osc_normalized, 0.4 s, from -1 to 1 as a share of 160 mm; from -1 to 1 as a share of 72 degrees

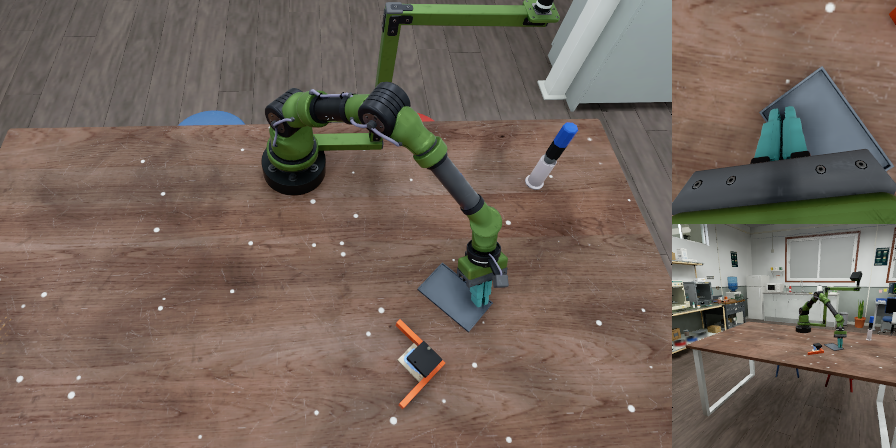R 394 425 20, 40 13 -91, 30 -95 0, 7. Camera 773 56 1013, -51 4 -86, 4 100 2

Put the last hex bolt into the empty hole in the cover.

[0.000, -0.001, 0.003, 0.000, 0.000, 0.000, 0.93]
